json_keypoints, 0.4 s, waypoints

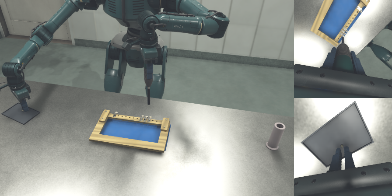R 519 -391 16, 0 0 -100, -59 -81 0, 9. L 472 190 260, -1 1 -100, -91 -41 0, 35. Base. Camera 1361 393 832, -77 -18 -61, -23 97 0
{"right": {"points": [519.4, -390.8, 135.9, 528.0, -379.3, 15.9, 510.7, -403.1, 16.0]}, "left": {"points": [472.7, 189.3, 380.5, 446.5, 178.9, 260.6, 497.1, 201.5, 260.4]}, "base": [0.0, 0.0, 0.000]}

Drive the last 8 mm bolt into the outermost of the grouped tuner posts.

{"right": {"points": [519.5, -390.9, 136.4, 527.7, -380.5, 16.4, 511.8, -402.1, 16.5]}, "left": {"points": [472.3, 189.4, 381.6, 461.9, 186.1, 261.6, 480.8, 194.5, 261.5]}, "base": [0.0, 0.1, 0.000]}
